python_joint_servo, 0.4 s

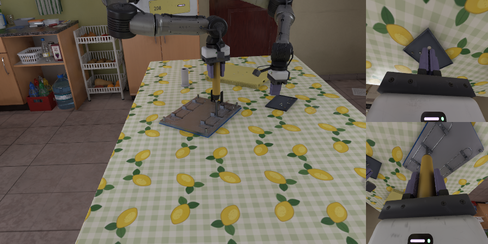R joints 78 19 -94 93 78 -83 -92, 510 -19 199, 1 1 -100, -21 -98 -1, 31. L joints 70 41 -101 82 81 -63 -68, 545 259 67, -2 -6 -100, -92 38 -1, 2. Torso joints 397. Base. Camera 1434 -613 571, -80 38 -47, 46 89 -6
right.servo_j([1.361, 0.324, -1.637, 1.618, 1.360, -1.444, -1.611])
right.gripper.move(0.031)
left.servo_j([1.224, 0.714, -1.768, 1.436, 1.406, -1.093, -1.192])
left.gripper.move(0.002)
torso.move(0.397)
base.move(0.000, 0.000, 0.000)

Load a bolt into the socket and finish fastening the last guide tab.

right.servo_j([1.353, 0.315, -1.640, 1.602, 1.362, -1.441, -1.617])
right.gripper.move(0.000)
left.servo_j([1.095, 0.582, -1.503, 1.179, 1.973, -1.163, -1.584])
left.gripper.move(0.000)
torso.move(0.399)
